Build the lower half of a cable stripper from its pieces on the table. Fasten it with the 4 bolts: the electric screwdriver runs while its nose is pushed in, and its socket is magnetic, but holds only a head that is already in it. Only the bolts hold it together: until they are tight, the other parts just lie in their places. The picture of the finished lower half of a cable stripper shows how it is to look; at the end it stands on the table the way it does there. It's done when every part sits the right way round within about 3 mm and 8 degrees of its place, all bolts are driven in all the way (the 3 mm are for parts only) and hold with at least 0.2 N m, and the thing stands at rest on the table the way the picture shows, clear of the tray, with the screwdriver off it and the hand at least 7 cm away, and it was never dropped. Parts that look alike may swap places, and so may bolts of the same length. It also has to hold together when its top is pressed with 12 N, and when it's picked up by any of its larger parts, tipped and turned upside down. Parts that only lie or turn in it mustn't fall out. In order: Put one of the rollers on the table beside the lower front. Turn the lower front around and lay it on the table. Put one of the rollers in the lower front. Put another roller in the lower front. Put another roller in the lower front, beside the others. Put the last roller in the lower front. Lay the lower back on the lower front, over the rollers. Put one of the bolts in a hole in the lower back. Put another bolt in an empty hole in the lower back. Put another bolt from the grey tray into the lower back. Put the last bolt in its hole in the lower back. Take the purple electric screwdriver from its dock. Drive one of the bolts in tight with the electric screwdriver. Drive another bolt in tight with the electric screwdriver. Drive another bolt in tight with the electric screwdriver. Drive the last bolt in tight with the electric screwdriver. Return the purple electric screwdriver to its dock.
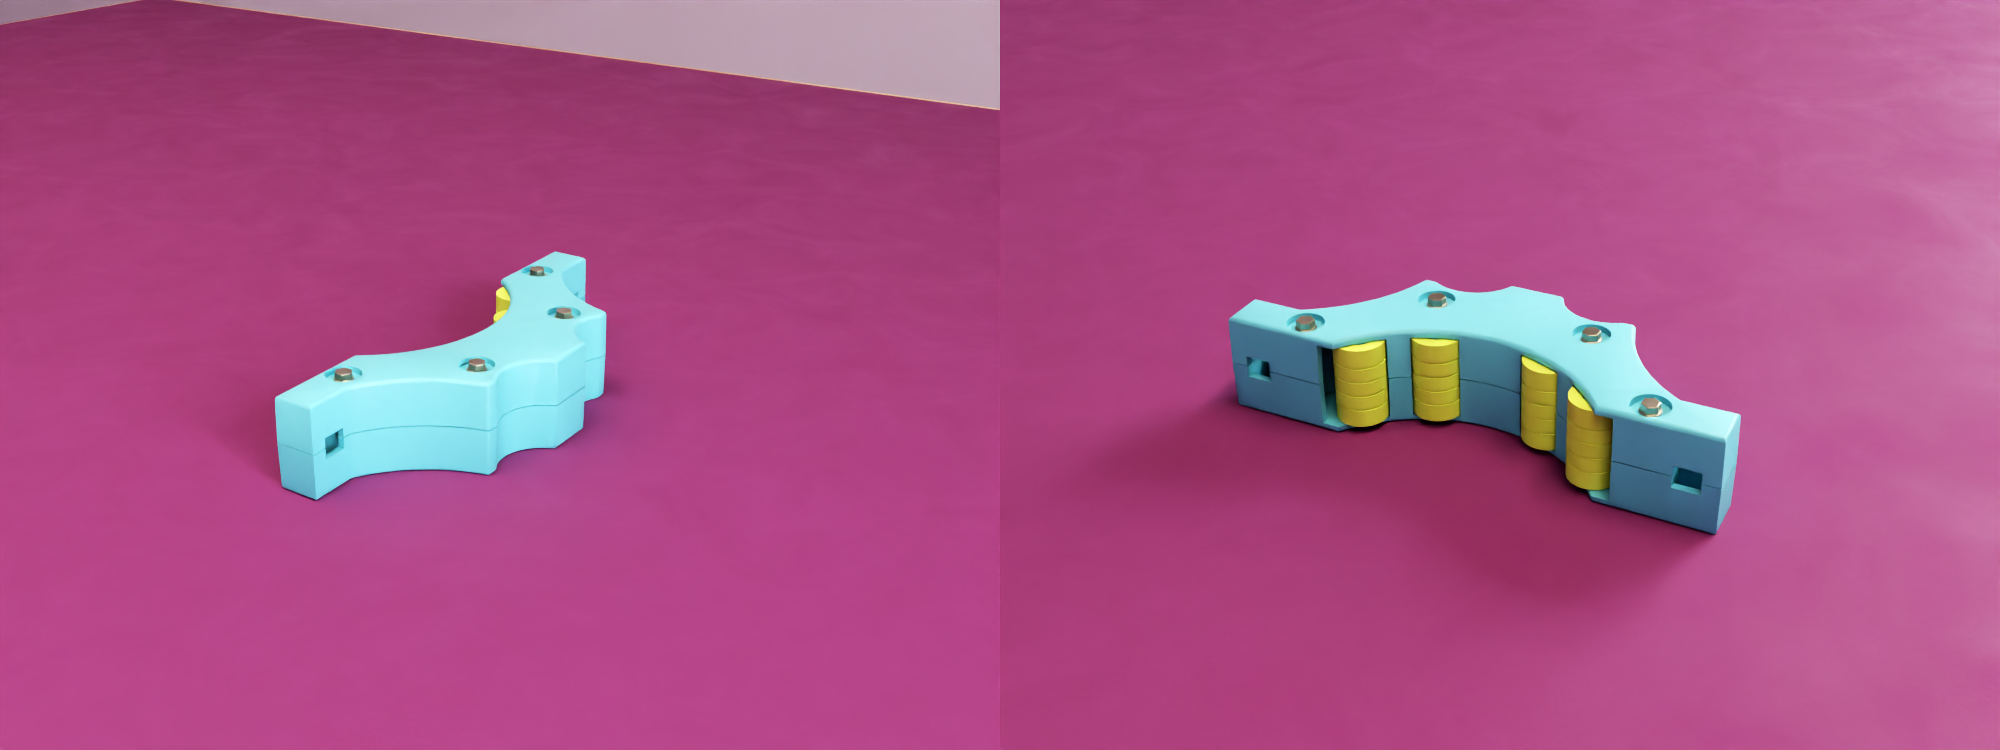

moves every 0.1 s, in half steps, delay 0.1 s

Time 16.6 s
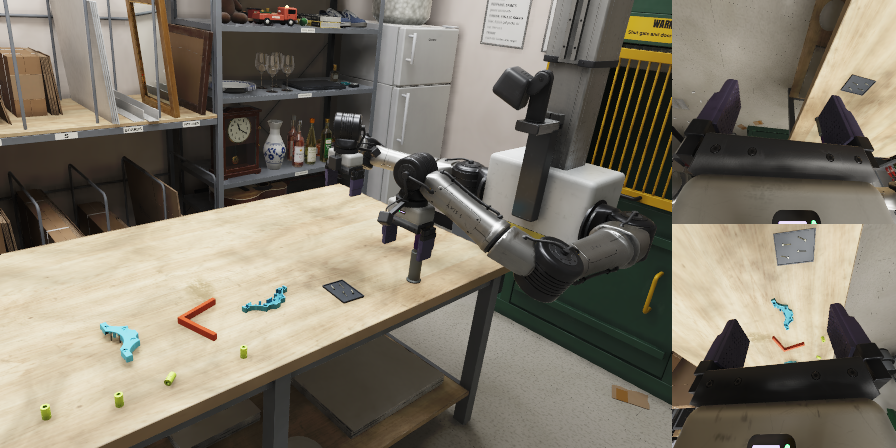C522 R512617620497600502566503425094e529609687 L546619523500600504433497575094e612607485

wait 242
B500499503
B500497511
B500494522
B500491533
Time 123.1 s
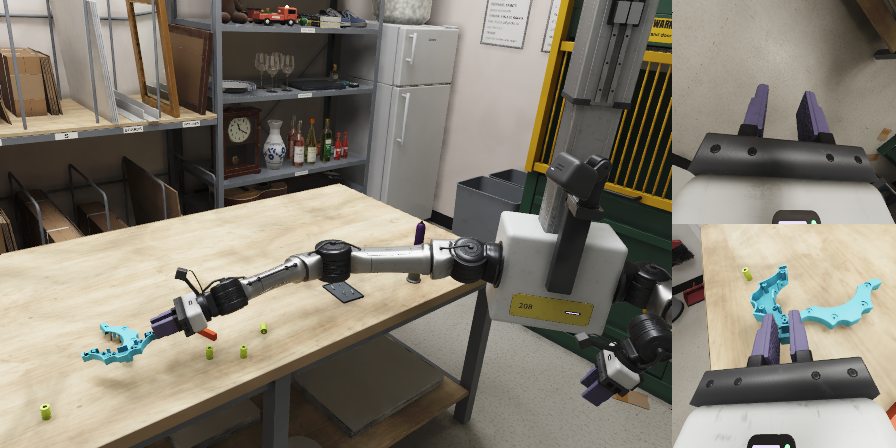C522 R410672509414532460457500590015e509659582 L648677483463591517532495595036e744661476

hold
hold
hold
hold
hold
hold
R500500500
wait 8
R500502500
R500508500
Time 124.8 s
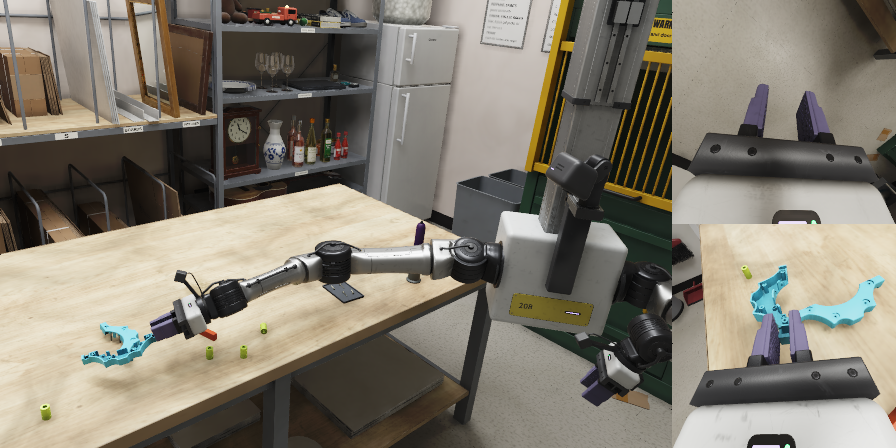C522 R410673508415532459457500590015e509660582 L648677483463591517532495595036e744661476

R500514502
R502522500e500498502
R502528500
R500528500
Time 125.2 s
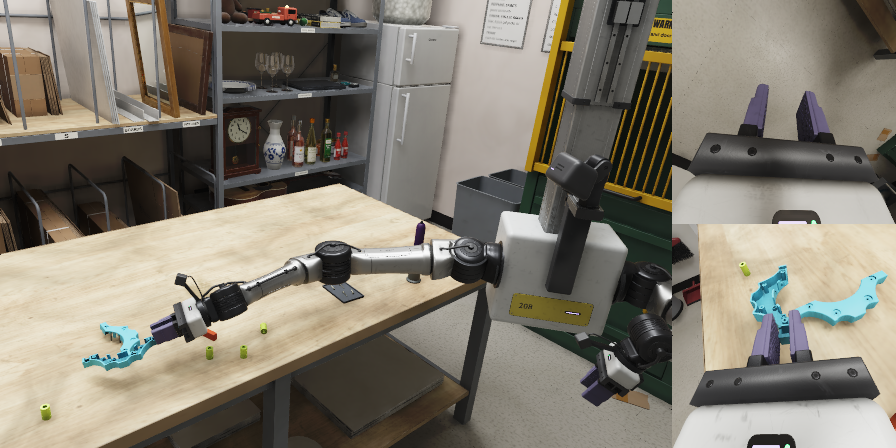C522 R410676509415532459457500590015e509660582 L648677483463591517532495595036e744661476

R500526502
R502516502
R500508500
hold
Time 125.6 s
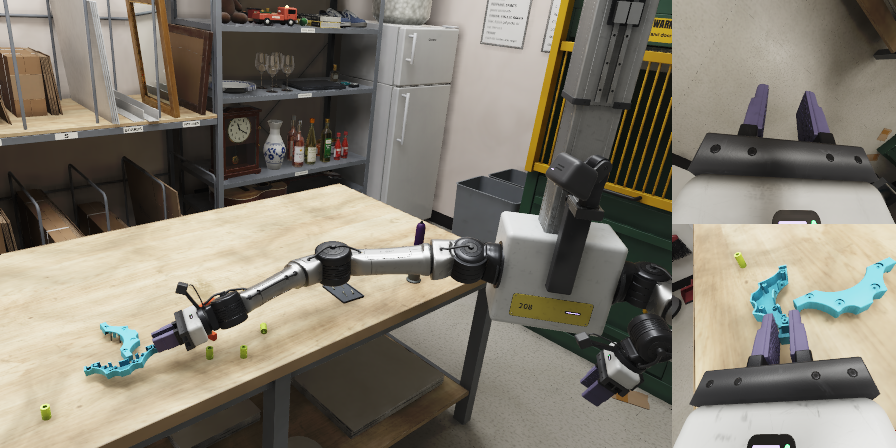C522 R410681509415532459457500590015e509661582 L648677483463591517532495595036e744661476

R496502499
R493502505500502500500
R491502509500504500500
R489500511500506500500
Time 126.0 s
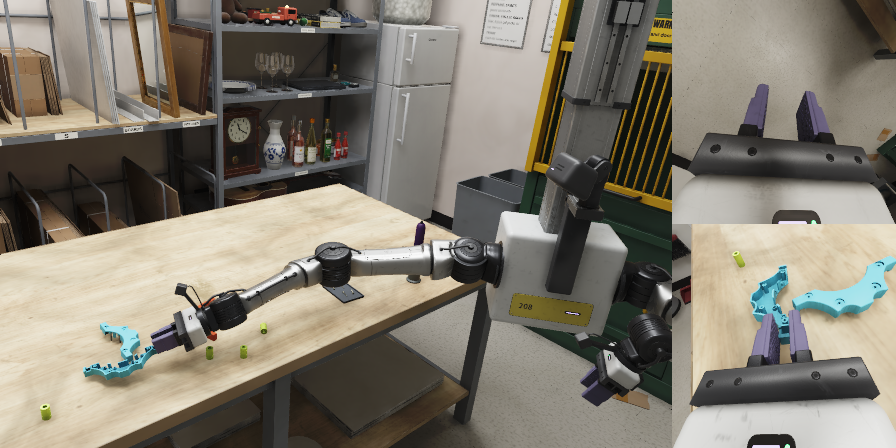C522 R409682509414533460458500591015e509661581 L648677483463591517532495595036e744661476

R486500512500506500500
R486500514500508500500
R484500518500510502500
R479500524500512502500
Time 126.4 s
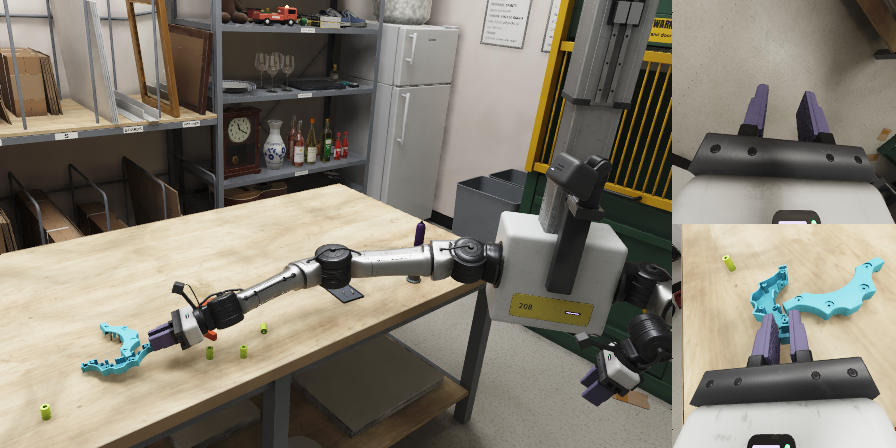C522 R406682512413533464462500593015e509662579 L648677483463591517532495595036e744661476

R476500529500514500500
R478498531500518500500
R479500536500522500500
R481502536500522500500
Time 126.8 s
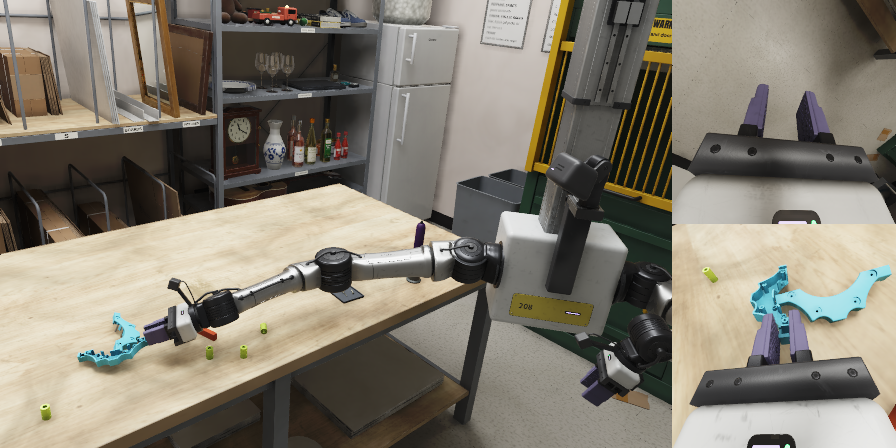C522 R401682517409532473472500596015e510663576 L648677483463591517532495595036e744661476

R483500536500522500500
R488498535502524500500
R492500533500524500500
R496502534500522500500
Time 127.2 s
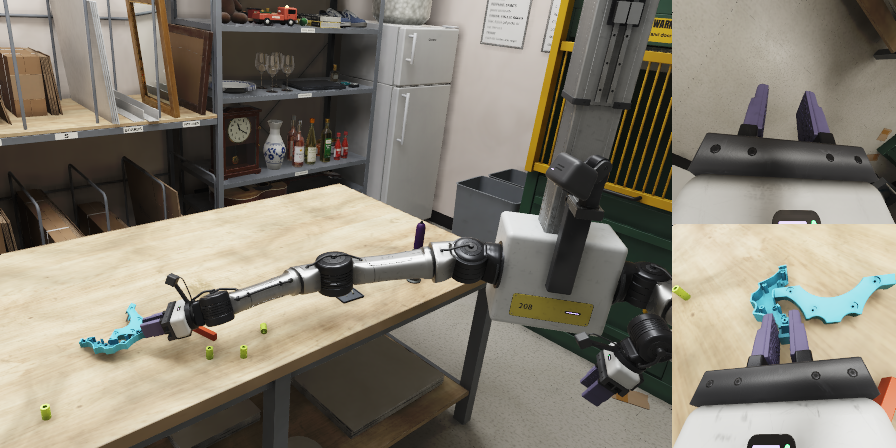C522 R397682525406533489489500599015e510664571 L648677483463591517532495595036e744661476

R500502530500520500500
R505500525500516500500
R506500517500512502500
R502500512500510500500
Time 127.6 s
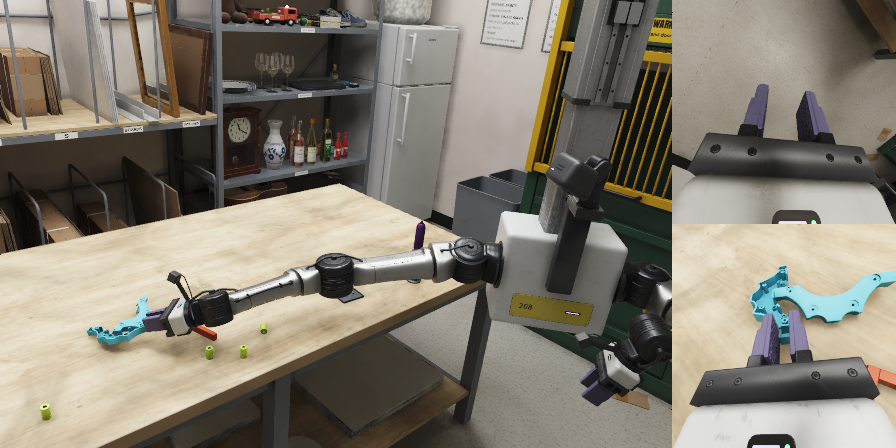C522 R397683531406533503504500600015e510664571 L648677483463591517532495595036e744661476

R501500508500508500500
R499498504
R500498502
R498496498500496500500
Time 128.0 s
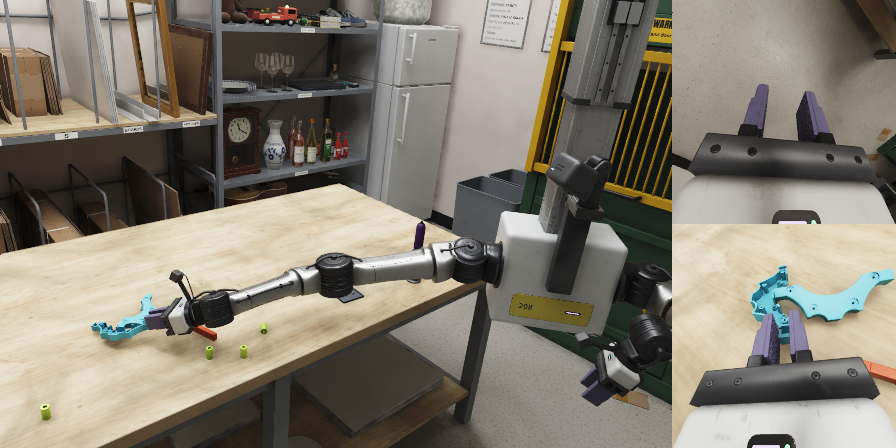C522 R397683533406532509509500600015e511664571 L648677483463591517532495595036e744661476

R497490492500492500500
R496476485500490500500
R494464481500488500500
R496456481500486500500
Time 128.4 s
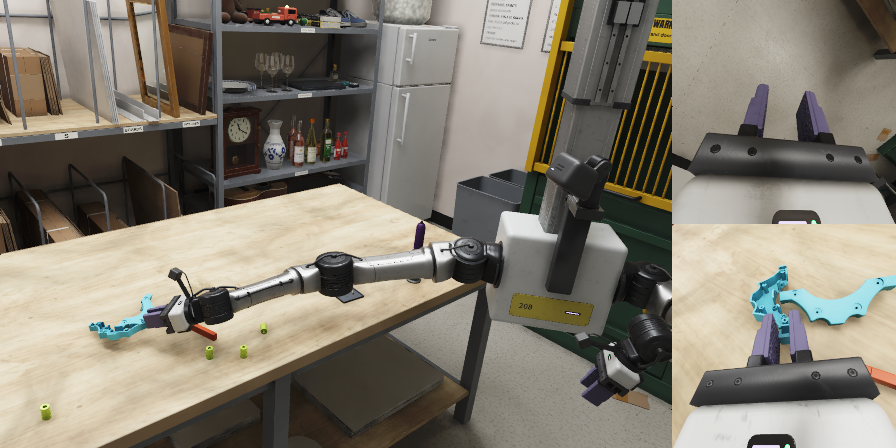C522 R397680531406533504504500600015e510663571 L648677483463591518532495595036e744661476

R500458486500488500500
R499468490500492502500
R499480492500494502500
hold
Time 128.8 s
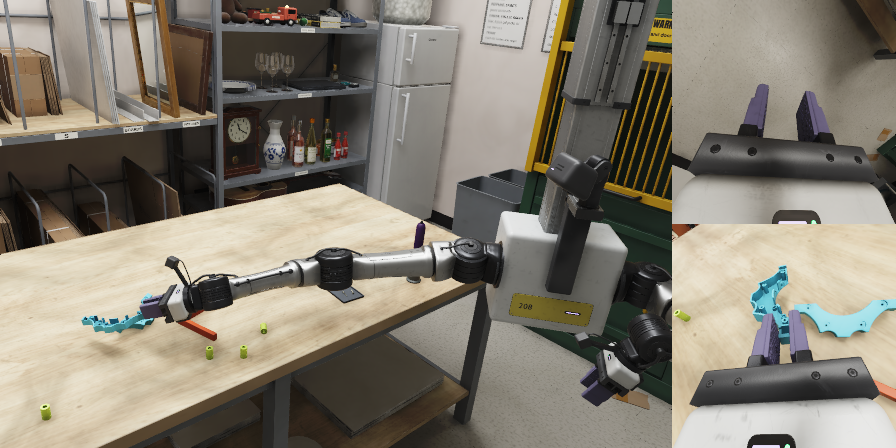C522 R396672528405532496496500600015e510660572 L648677483463591518532495595036e744661476

R500496498
hold
R500500500
hold
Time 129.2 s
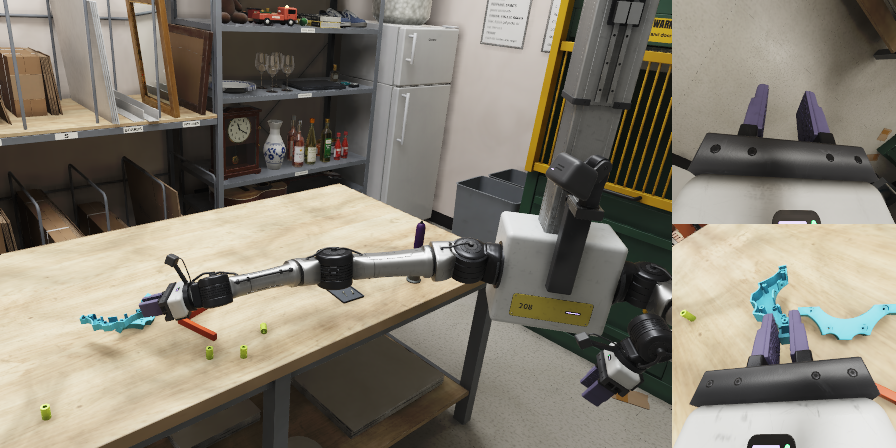C522 R397670528405532495495500600015e510659572 L648677483463591517532495595036e744661476

hold
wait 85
L500496500
R500498500 L500486500
L500470500
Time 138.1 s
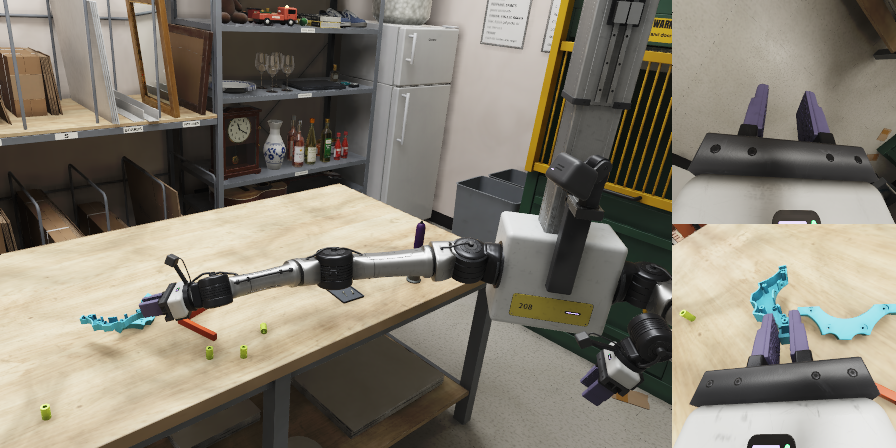C522 R397670528405532495495500600015e510659572 L648676483463591517532495595036e744661476

R500496498 L498448500
R502494498 L498426500
L498408500
R500498500 L498398502
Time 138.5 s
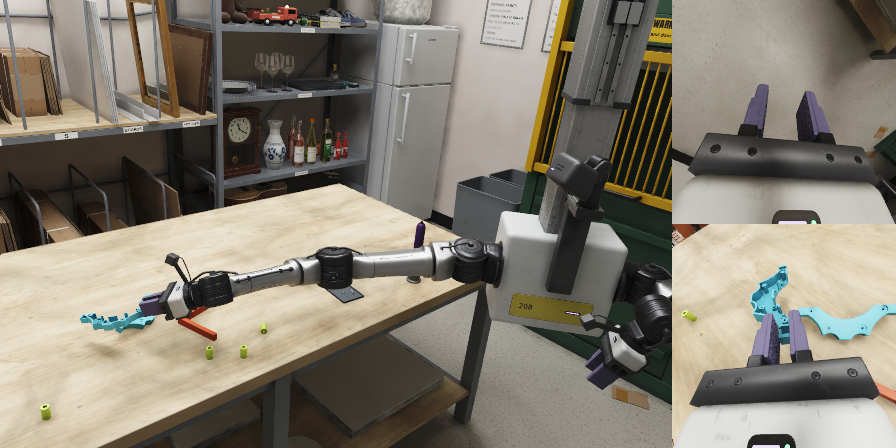C522 R397670527405532495495500600015e510659573 L648663483463591517532495595036e742655475

L500394500
L502396498e483432504
L502408500
L502424502
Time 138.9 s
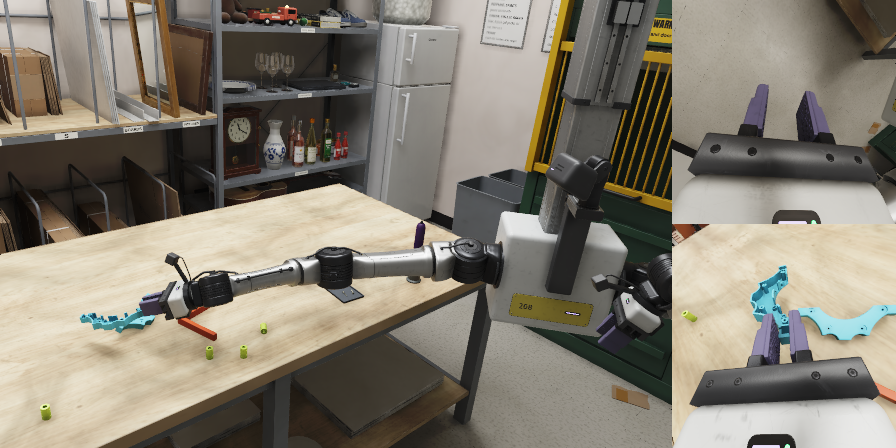C522 R397669527405532495495500600015e510659573 L648640483463591517532495595036e738641475

L500448502
L500468502
L500486500
hold
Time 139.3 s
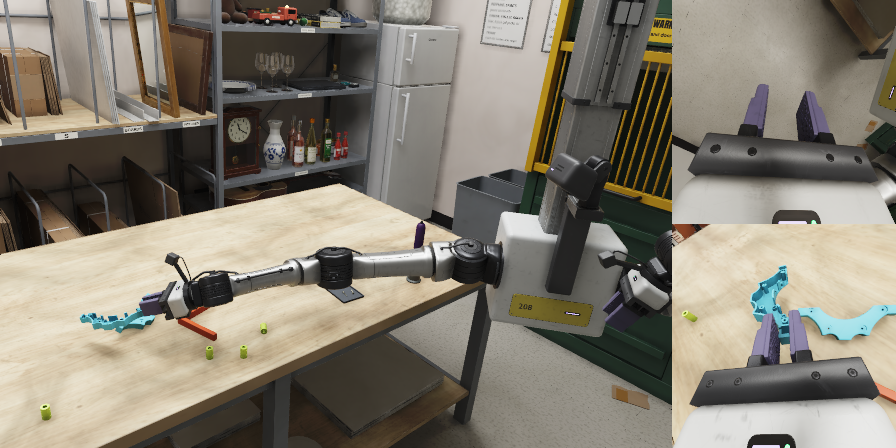C522 R397669527405532495495500600015e510659573 L648630484463591517532495595036e735634476

hold
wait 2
R500496500 L500498500
R500488500e500484498 L500490500
R500480500 L500480500
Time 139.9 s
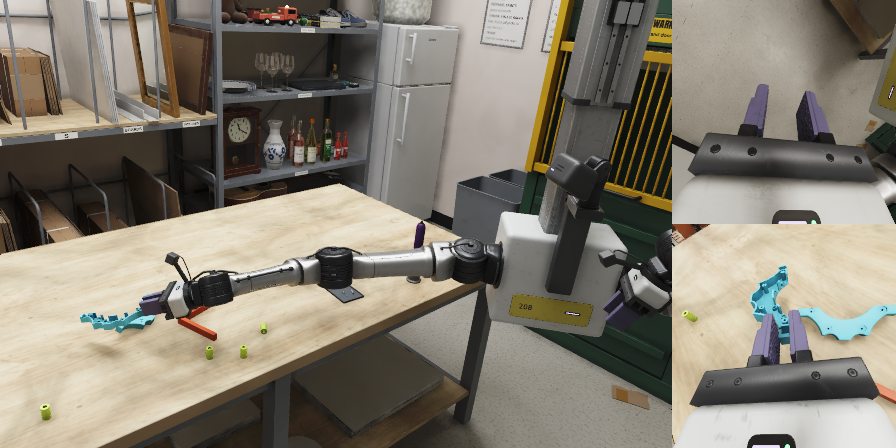C522 R397669527405532495495500600015e510659573 L648630484463591517532495595036e735633476

R498472500e500468498 L500472500e502472500
R498466500e500462498 L500468500e500466500
R500456500e500454498 L500456500e500454500
R500454500e500452500 L500454498e500452500
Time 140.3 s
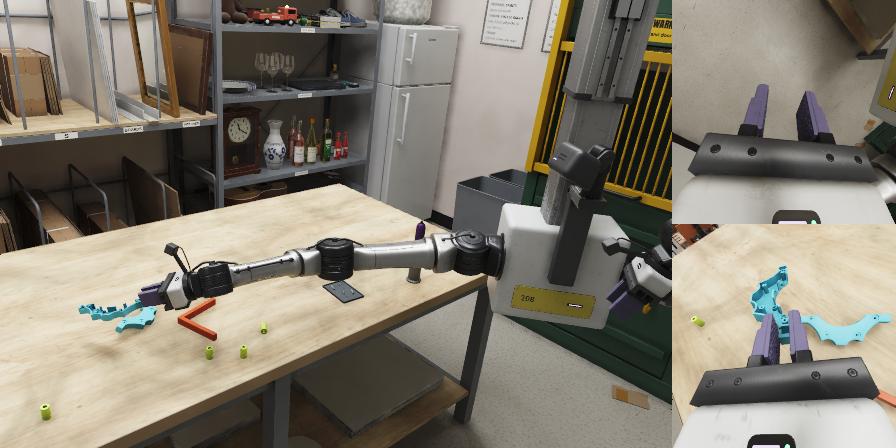C522 R397662527405532495495500600015e510653572 L648623484463591517532495595036e735627476

R500446500e500444500 L500446500e500444500
R500440500e500438500 L500440500e500440500
R500434500e500434500 L500434500e500434498
R500430502e500430498 L498430500e501428496
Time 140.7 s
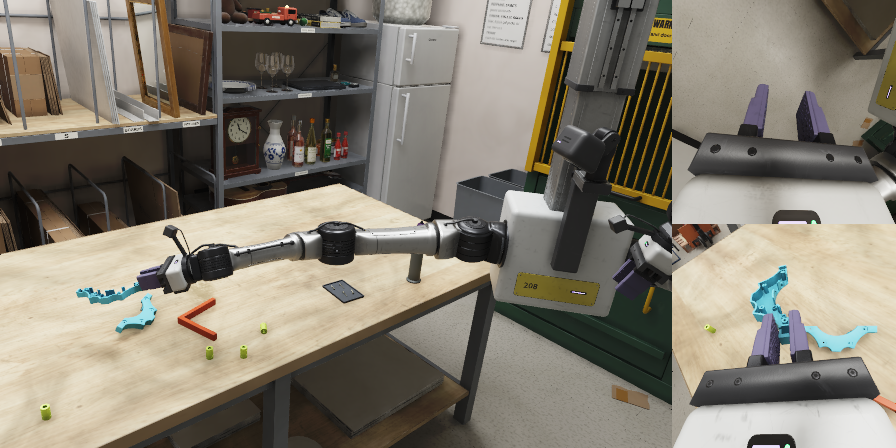C522 R397650527405532495495500600015e510641572 L648610484463591518532495595036e735615477

R500428502e500426498 L498428500e501426494
R500424502e500426498 L500426500e501424492
R500422500e500424498 L500424500e504420488
R500424500e500424498 L500424500e504418484
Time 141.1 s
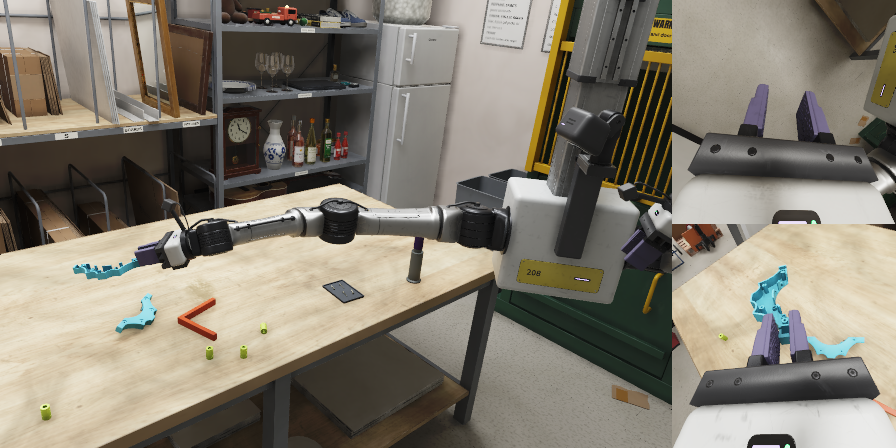C522 R397633527405532495495500600015e510625573 L648594484463591517532495595036e735600478

R500424500e500424498 L500424500e505418480
R500426500e500426500 L500426500e505418476
R500430500e498428500 L500428500e508420473
R500434500e498430502 L500432500e508422469
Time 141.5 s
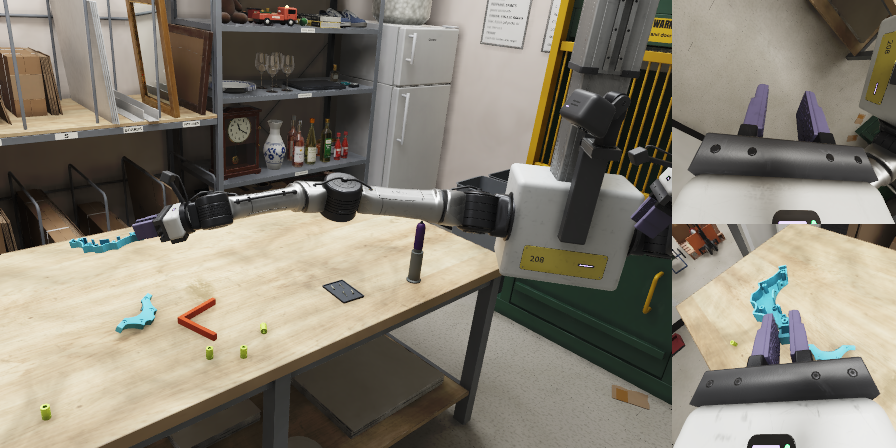C522 R397617527405532495494500600015e510608572 L648578484463591517532495595036e734584480

R498436498e496434501 L500436500e509424465
R498440498e494440503 L500442500e511428463
R498448500e493444507 L500448500e511432461
R498454500e493450507 L500454500e511438459
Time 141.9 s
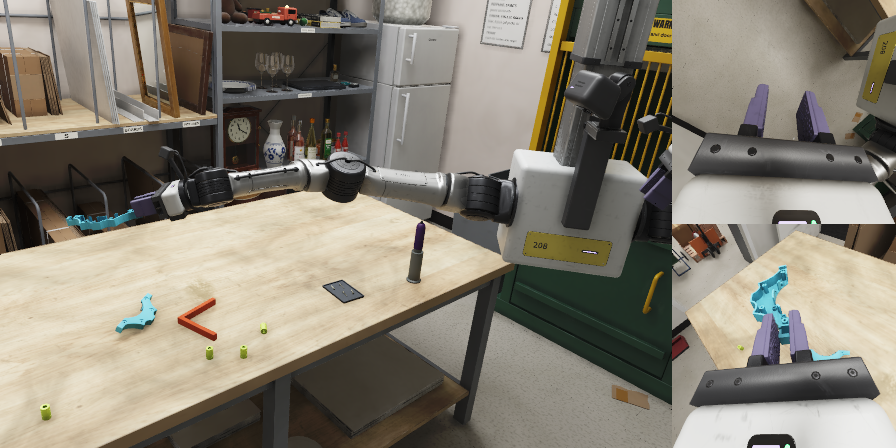C522 R397603527405532494494500600015e511595571 L648564483463591518532495595036e734571481

R498460498e491456507 L498460500e512444457
R498468498e491464507 L498468500e512452457
R498476500e493472507 L500476500e511460459
R498486502e493482505 L500484500e511470461
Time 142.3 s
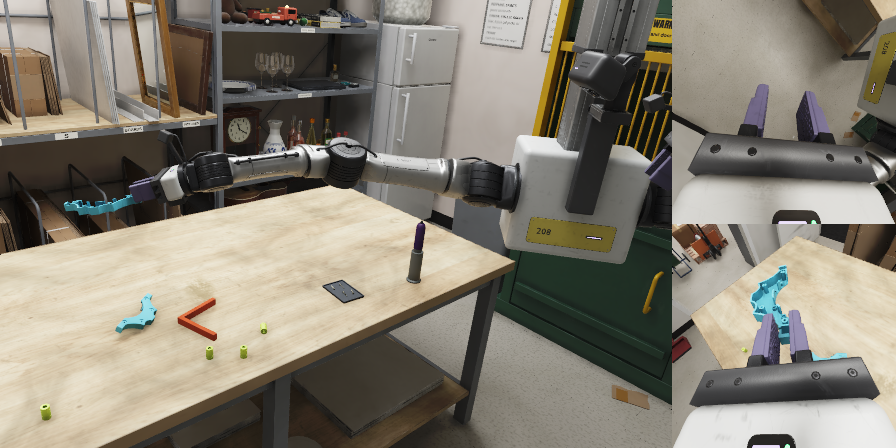C522 R397595527405532494494500600015e511586572 L648556484463591517532495595036e734562481

Le511480465
Re498498504 Le508488469
Le507494475
R499504504e499512504 Le505496480
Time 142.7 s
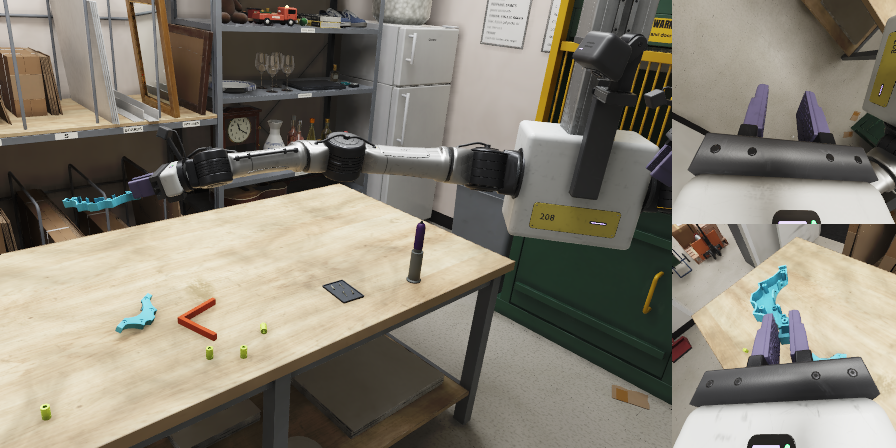C522 R397593527405532495494500600015e510582572 L648555484463591517532495595036e735558479

R500502502500500500500
R500504502
L502500500
hold
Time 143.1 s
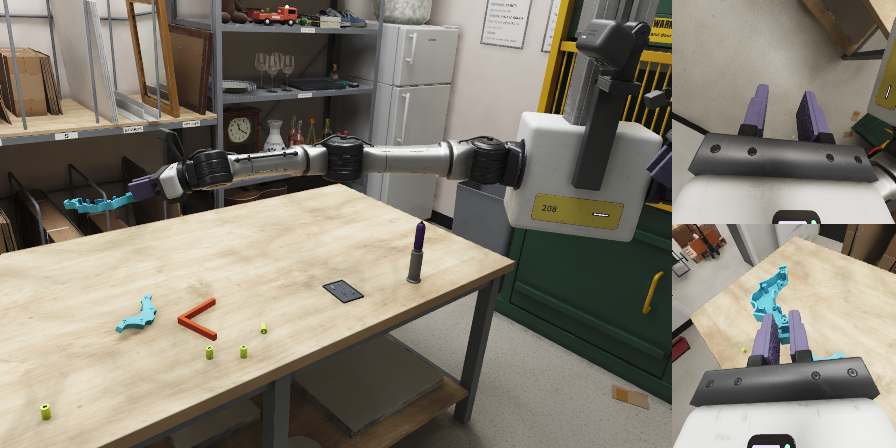C522 R397594527406532495495500600015e510583573 L648555484463591517532495595036e735558477

hold
hold
hold
hold
